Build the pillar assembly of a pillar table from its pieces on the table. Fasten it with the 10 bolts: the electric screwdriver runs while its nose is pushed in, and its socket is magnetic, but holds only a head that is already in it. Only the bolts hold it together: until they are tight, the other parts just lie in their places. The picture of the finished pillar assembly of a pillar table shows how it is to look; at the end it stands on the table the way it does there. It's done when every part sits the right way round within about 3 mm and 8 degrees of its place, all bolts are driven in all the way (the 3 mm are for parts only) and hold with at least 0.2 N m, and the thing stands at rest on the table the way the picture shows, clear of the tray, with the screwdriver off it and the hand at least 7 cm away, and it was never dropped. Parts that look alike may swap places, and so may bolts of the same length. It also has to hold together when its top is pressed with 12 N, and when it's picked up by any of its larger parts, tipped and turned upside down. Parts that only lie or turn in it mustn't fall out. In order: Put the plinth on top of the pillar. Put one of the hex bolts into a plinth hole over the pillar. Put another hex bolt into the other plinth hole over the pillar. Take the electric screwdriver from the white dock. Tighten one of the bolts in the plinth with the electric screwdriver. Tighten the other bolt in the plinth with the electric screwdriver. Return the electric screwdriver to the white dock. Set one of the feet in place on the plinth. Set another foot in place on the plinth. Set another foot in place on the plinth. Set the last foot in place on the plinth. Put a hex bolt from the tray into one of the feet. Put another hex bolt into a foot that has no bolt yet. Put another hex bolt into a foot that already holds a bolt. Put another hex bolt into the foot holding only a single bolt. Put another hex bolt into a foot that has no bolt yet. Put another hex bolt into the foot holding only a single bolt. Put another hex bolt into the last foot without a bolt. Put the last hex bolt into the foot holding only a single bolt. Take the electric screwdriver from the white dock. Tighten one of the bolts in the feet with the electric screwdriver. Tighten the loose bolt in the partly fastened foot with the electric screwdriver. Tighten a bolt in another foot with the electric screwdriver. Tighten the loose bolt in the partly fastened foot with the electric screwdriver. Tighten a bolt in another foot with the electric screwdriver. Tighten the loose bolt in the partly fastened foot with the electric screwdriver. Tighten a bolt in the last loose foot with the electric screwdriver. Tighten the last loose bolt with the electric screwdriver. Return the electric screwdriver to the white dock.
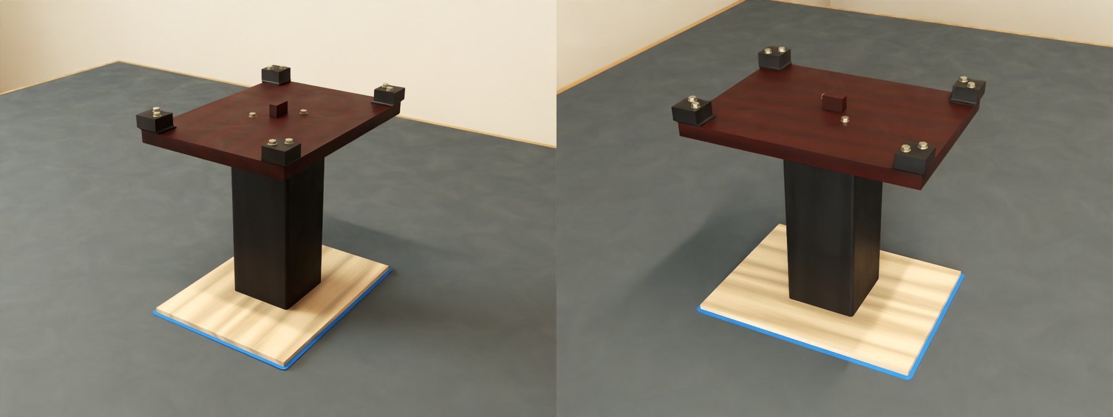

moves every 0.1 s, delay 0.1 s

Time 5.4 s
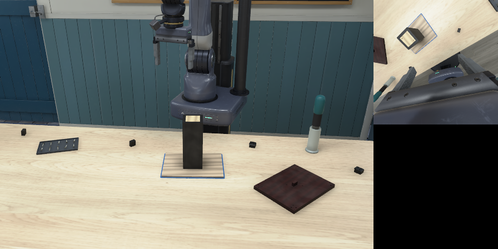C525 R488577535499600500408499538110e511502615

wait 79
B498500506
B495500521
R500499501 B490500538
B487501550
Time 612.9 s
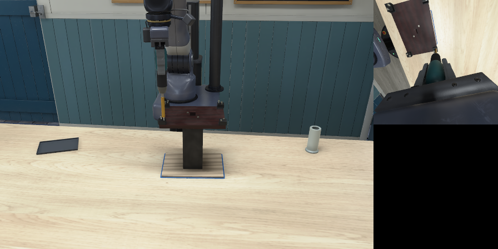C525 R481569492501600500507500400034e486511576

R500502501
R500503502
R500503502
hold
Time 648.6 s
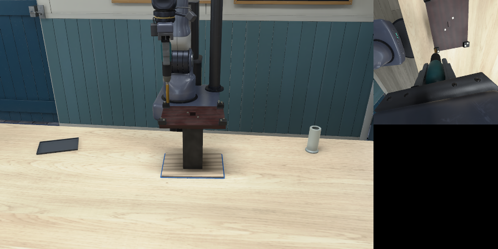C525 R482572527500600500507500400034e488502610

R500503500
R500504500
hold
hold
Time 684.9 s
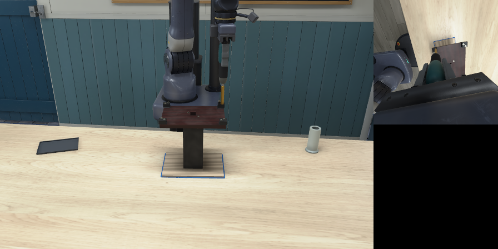C525 R528572523500600501507501400034e495503600

hold
hold
hold
hold
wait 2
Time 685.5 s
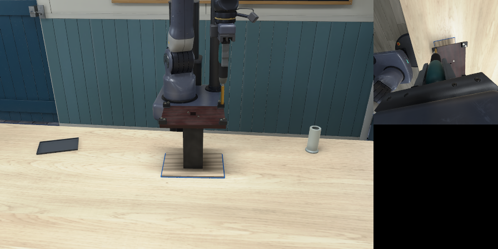C525 R528572523500600501507501400034e495503600

hold
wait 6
R499501500
R499499500
R499496501
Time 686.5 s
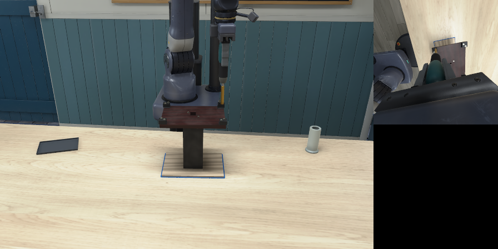C525 R528572523500600501507501400034e495503600

R498493502
R498488502
R497487503
R496491504
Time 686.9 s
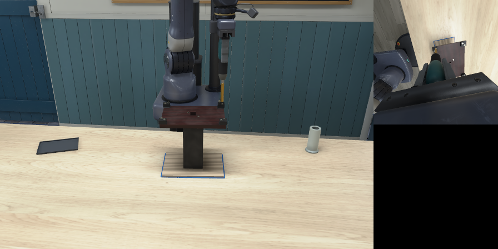C525 R528569524500600501507501400034e495503601

R496496505
R495500505
R496502504
R497502502
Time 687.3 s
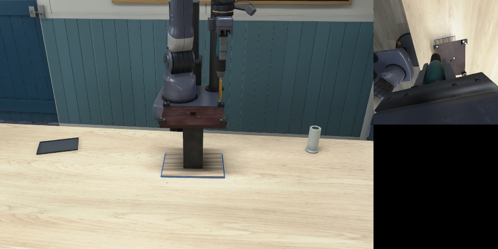C525 R526568525500600500507500400034e494503603

R499501500
R499500500
hold
hold
hold
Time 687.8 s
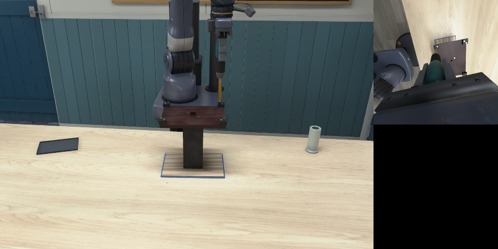C525 R526569526500600501507501400034e494503603

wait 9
R499502501
R499503501
R500503501
R500503500
R500502500
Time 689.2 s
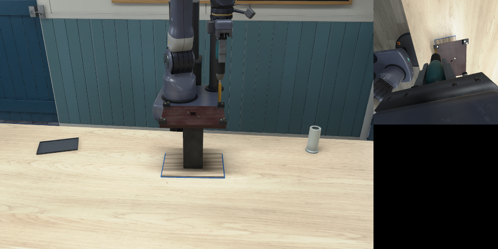C525 R526570526500600500507500400034e494503603

R500503500
hold
hold
hold
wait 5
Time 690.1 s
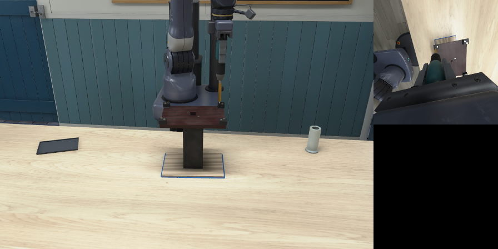C525 R526570526500600501507501400034e494503603

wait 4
R500503500
R501503500
R500503500
hold
R500503500
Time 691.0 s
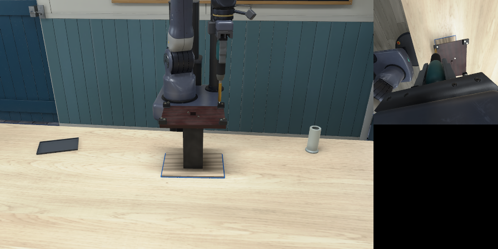C525 R526570525500600501507501400034e494503603

R500504500
hold
hold
hold
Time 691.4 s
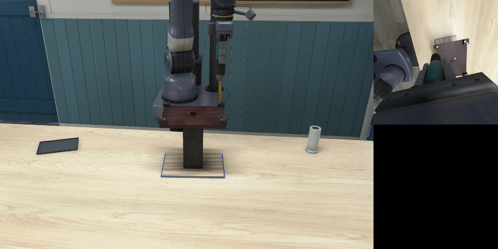C525 R526571526500600501507501400034e494503603

R500504500
hold
hold
hold
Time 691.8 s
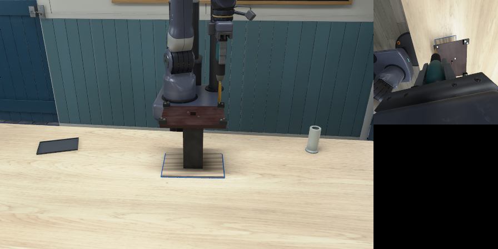C525 R526571526500600501507501400034e494503603

R500504500
hold
hold
hold
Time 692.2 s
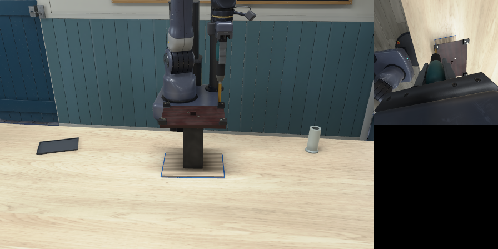C525 R526571526500600501507501400034e494503603

hold
R499503500
hold
hold
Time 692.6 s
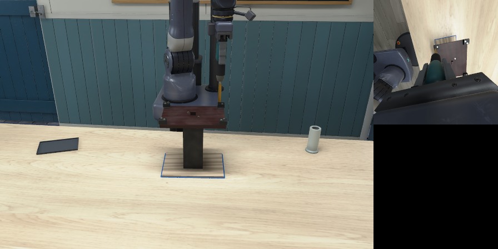C525 R526571526500600501507501400034e494503603

hold
R500502500
hold
R500503500
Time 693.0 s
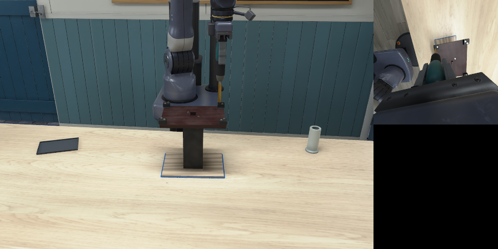C525 R526571526500600501507501400034e494503603

hold
R500503500
R500503500
hold
